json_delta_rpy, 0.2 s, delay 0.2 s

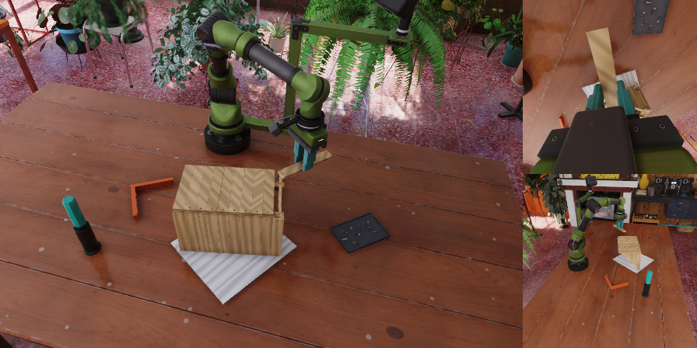R 292 314 229, -2 0 -100, 69 73 -1, 26. Camera 1028 377 887, -70 -17 -70, -25 97 2

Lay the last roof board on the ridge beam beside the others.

{"arm": {"position": {"x": 24.1, "y": -13.5, "z": -6.7}, "rotation": {"roll": 0.1, "pitch": 0.2, "yaw": 16.5}, "grip": 0.21}}
